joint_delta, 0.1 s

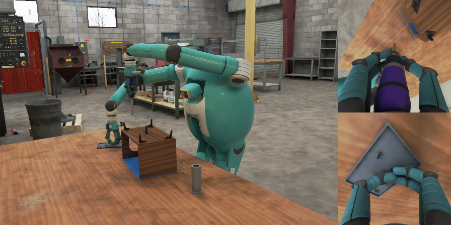R joints 64 66 -79 85 -93 59 101, 482 -339 770, 5 8 -100, -37 93 5, 0, tips 0 -6 128, 12 5 130, -12 5 129. L joints 121 3 -75 51 -72 92 114, 408 -203 1092, 1 -3 -100, 76 65 -1, 21, tips 0 19 144, 12 -19 146, -12 -17 146. Torso joints 485. Base. Camera 1099 1338 1319, -51 -84 -20, -85 52 -3

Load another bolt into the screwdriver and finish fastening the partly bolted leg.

R506508503510504509502500t500500500i500500500m500499499 L500500500500500501500485t500471485i500525489m500521490 B500500500
